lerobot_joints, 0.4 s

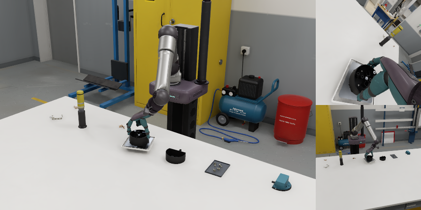R joints -31 47 -2 86 -37 65 130, 542 149 73, -1 0 -100, 20 -98 -1, 88, tips 15 -7 124, 24 95 125, 6 96 125, -10 43 56, -22 42 51. Torso joints 630. Base. Camera 1758 1144 880, -75 -54 -38, -59 81 1
{"j1.pos": -31.1, "j2.pos": 47.3, "j3.pos": -1.8, "j4.pos": 85.9, "j5.pos": -37.2, "j6.pos": 65.1, "j7.pos": 129.8, "grip.pos": 91, "thumb_x.pos": 15.4, "thumb_y.pos": -7.0, "thumb_z.pos": 124.4, "index_x.pos": 23.9, "index_y.pos": 95.2, "index_z.pos": 125.5, "middle_x.pos": 5.8, "middle_y.pos": 95.8, "middle_z.pos": 125.5, "ring_x.pos": -10.3, "ring_y.pos": 42.9, "ring_z.pos": 55.5, "little_x.pos": -22.0, "little_y.pos": 41.8, "little_z.pos": 50.6, "t1.pos": 629.5, "forward.pos": 0.0, "left.pos": 0.0, "turn_left.pos": 0.0}

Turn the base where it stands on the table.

{"j1.pos": -29.9, "j2.pos": 50.3, "j3.pos": -1.3, "j4.pos": 80.3, "j5.pos": -32.0, "j6.pos": 72.5, "j7.pos": 135.7, "grip.pos": 76, "thumb_x.pos": 15.8, "thumb_y.pos": 25.9, "thumb_z.pos": 126.4, "index_x.pos": 22.3, "index_y.pos": 76.4, "index_z.pos": 126.4, "middle_x.pos": 6.0, "middle_y.pos": 78.4, "middle_z.pos": 124.2, "ring_x.pos": -10.5, "ring_y.pos": 43.1, "ring_z.pos": 55.2, "little_x.pos": -21.6, "little_y.pos": 41.7, "little_z.pos": 50.6, "t1.pos": 629.5, "forward.pos": 0.0, "left.pos": 0.0, "turn_left.pos": 0.0}
